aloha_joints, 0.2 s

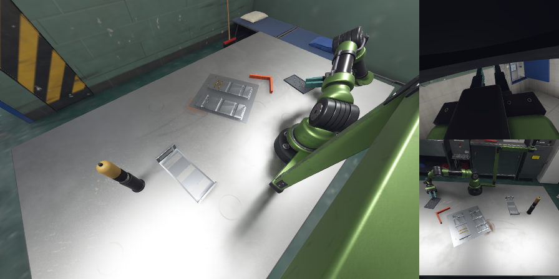R joints 63 73 -45 80 17 161 -47, 176 -402 36, 83 44 -33, -47 88 0, 26. Camera 31 455 531, 39 -35 -85, -66 -75 0
[1.095, 1.271, -0.788, 1.405, 0.294, 2.801, -0.828, 0.28]

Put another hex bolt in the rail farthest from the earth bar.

[1.091, 1.291, -0.798, 1.414, 0.324, 2.802, -0.833, 0.28]
